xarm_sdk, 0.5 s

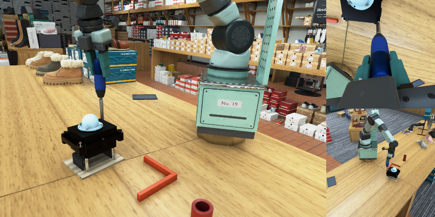R 398 222 266, -5 -21 -98, 97 -24 0, 34. Camera 81 870 389, 17 -93 -32, -98 -19 4
arm.set_servo_cartesian([398.4, 222.1, 265.8, -179.9, 12.6, 76.0])
arm.set_gripper_position(306)

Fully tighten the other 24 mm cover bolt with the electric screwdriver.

arm.set_servo_cartesian([398.3, 222.1, 262.6, -179.9, 12.4, 76.0])
arm.set_gripper_position(216)
